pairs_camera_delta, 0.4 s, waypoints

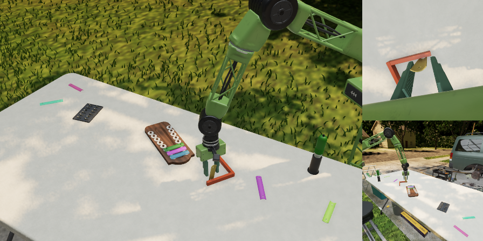R 123 215 1525, 6 88 47, -90 25 -35, 37. Base. Camera 1123, 1 -81 -59

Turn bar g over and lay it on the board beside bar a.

position x=+0 y=+7 z=+3 rotation rx=-25.0 ry=+6.7 rz=-9.9 | base forward=+0 left=+0 turn_left=+0.0
